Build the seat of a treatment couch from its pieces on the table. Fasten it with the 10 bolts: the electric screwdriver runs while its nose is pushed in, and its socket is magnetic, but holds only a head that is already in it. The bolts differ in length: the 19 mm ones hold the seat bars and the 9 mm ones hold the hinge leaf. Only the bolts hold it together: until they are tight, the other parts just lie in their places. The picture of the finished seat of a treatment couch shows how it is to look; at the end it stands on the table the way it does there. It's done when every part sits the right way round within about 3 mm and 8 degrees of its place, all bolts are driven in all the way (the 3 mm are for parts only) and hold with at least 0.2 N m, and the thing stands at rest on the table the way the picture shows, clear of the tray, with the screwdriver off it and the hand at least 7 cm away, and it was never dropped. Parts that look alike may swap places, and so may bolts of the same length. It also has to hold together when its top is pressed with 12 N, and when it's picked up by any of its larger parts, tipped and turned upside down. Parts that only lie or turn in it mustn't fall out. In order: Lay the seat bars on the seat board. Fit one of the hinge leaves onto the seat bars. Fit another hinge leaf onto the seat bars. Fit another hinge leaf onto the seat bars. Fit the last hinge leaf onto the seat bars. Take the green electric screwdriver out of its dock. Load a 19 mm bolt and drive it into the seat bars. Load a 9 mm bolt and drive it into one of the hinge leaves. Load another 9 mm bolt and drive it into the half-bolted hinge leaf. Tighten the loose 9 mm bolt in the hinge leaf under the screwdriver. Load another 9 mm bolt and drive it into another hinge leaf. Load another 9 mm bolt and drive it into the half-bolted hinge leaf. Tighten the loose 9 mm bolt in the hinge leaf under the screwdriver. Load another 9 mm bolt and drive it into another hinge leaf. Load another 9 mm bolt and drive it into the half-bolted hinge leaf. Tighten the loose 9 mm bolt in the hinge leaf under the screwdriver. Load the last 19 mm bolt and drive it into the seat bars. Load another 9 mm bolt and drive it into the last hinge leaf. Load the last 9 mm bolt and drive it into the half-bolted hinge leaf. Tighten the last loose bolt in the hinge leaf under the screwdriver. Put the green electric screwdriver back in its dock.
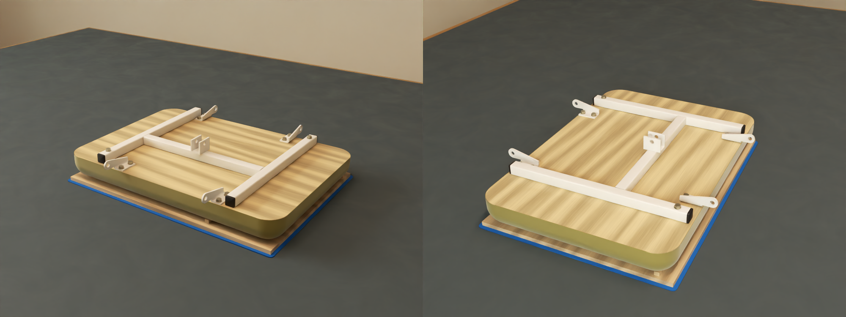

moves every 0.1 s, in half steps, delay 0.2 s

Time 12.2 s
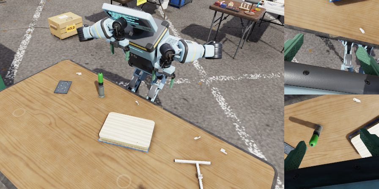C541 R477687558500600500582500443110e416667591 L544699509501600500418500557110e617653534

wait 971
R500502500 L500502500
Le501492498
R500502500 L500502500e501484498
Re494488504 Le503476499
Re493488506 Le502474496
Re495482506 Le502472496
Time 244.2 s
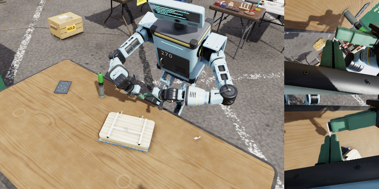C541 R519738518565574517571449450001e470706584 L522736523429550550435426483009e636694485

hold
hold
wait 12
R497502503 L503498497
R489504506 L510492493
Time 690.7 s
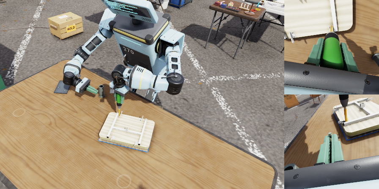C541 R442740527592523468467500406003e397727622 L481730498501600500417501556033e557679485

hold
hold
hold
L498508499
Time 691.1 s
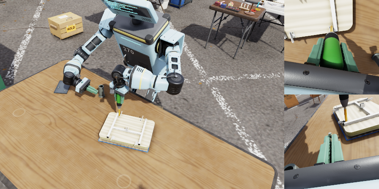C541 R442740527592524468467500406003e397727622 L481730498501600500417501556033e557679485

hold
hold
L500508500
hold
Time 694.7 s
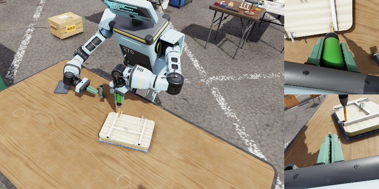C541 R442740527592524468467500406003e397727622 L481729498501600500417501556033e557678485

L502508505
L501508503
L501512503
L499512502
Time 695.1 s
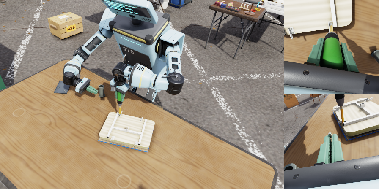C541 R442740527592524468467500406003e397727622 L482729501500600500417500556033e557679485

L499512502
L502512501
hold
L502512501
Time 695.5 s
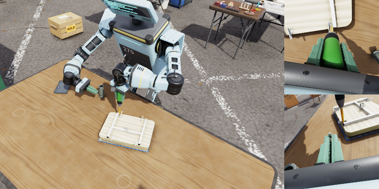C541 R442740527592524468467500406003e397727622 L482730501500600500417500556033e557679485

hold
hold
hold
hold
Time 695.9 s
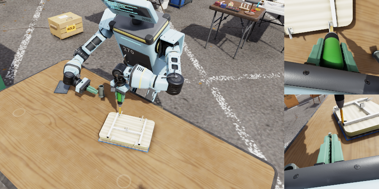C541 R442740527592524468467500406003e397727622 L482730502501600501417500556033e557680485

hold
hold
hold
L500508500
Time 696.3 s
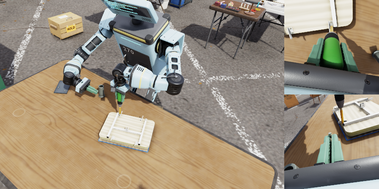C541 R442740527592523468467500406003e397727622 L482730502501600501417500556033e557680485

hold
hold
hold
hold
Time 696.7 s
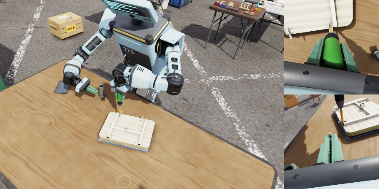C541 R442740527592524468467500406003e397727622 L482730502501600501417500556033e557680485

hold
hold
L498508499
hold
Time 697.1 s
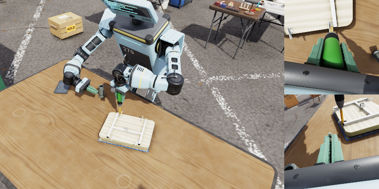C541 R442740527592524468467500406003e397727622 L482730502501600500417500556033e557680485

hold
hold
hold
hold
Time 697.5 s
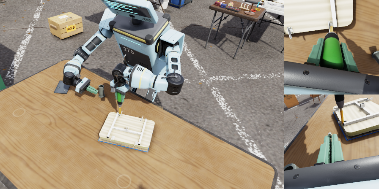C541 R442740527592524468467500406003e397727622 L482730502501600501417501556033e557680485

L498508499
hold
hold
hold
hold
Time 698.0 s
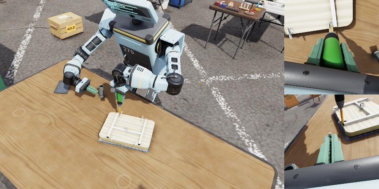C541 R442740527592524468467500406003e397727622 L482731502501600501417501556033e556680485

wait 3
L500506500
L500504500
L500502500
L500500500
hold
L500502500
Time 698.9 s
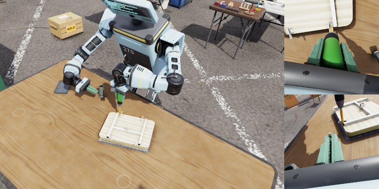C541 R442740527592524468467500406003e397727622 L482730502501600500417501556033e557680485

hold
hold
hold
hold
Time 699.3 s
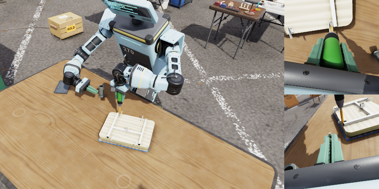C541 R442740527592524468467500406003e397727622 L482730502501600500417500556033e557679485

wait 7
L500498500
L497492501
L489478506
L478460514
L461452524e458472501
L446450528
L434446536
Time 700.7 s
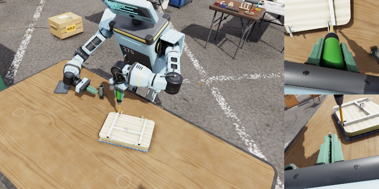C541 R442740527592524468467500406003e397727622 L480725503501600501417501556033e554678485

L427442542
L421444546
L418450547
R500500500 L421454546e416466537
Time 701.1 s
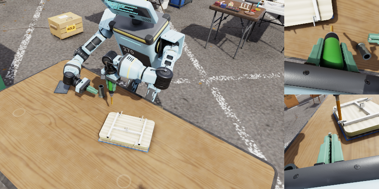C541 R442740527592524468467500406003e397727622 L464712512501600501417501556033e533670488

L423458545499500502500
L437470538
L455482528
L475492513
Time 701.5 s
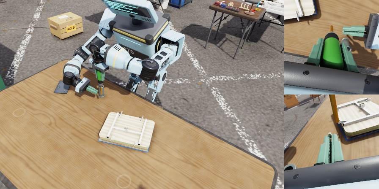C541 R442740527592523468467500406003e397727621 L446703521501600500417500556033e516663497

L489498504
hold
L500500500
hold
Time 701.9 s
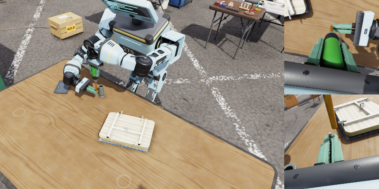C541 R442740527592523468467500406003e397727621 L441702524500600500417500556033e512663499

hold
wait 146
L501500503
L503502508
L503506512
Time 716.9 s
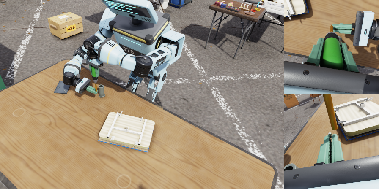C541 R442740527592524468467500406003e397727621 L441702524500600500417500556033e512663499

L502506514
L501506512
L500504504
L501504503
